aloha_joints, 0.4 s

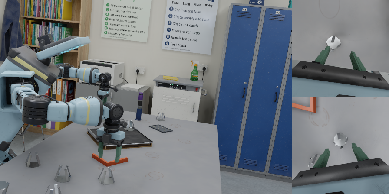R joints 123 76 -94 101 -90 88 -32, 474 -461 111, 1 0 -100, 85 -53 1, 71. L joints 118 72 -88 100 -91 89 4, 489 440 110, 0 0 -100, -41 -91 0, 65. Torso joints 357. Base. Camera 343 -1749 649, 20 96 -20, 98 -18 11
[2.052, 1.251, -1.534, 1.742, -1.587, 1.554, 0.072, 0.59, 2.144, 1.321, -1.648, 1.770, -1.568, 1.530, -0.564, 0.64, 0.357, 0.000, 0.000, 0.000]

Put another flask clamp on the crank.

[2.040, 1.310, -1.523, 1.715, -1.589, 1.559, 0.086, 0.64, 2.144, 1.321, -1.647, 1.773, -1.569, 1.530, -0.567, 0.58, 0.357, 0.000, 0.000, 0.000]
